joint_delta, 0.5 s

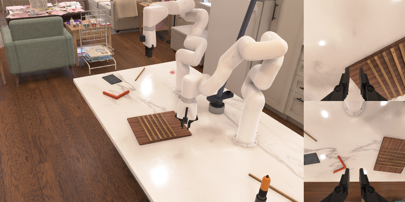R joints 26 -44 -17 135 -11 88 -166, 329 -330 1091, 0 0 -100, 0 100 0, 22. L joints 30 -14 -3 155 -1 39 79, 357 175 861, 1 0 -100, 77 -63 1, 22. Camera 1141 1253 1740, -41 -77 -49, -89 46 2

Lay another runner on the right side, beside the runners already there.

L489398388574426528230500
